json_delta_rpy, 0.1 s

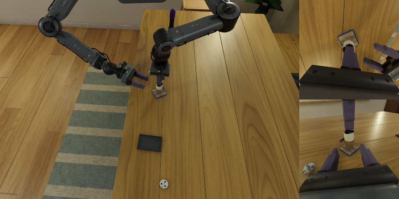R 386 -7 60, 36 91 -20, 93 -34 14, 60. L 420 72 100, -1 0 -100, -19 -98 0, 0. Base. Camera 1116 -11 918, -58 3 -81, 5 100 0

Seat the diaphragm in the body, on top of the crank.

{}
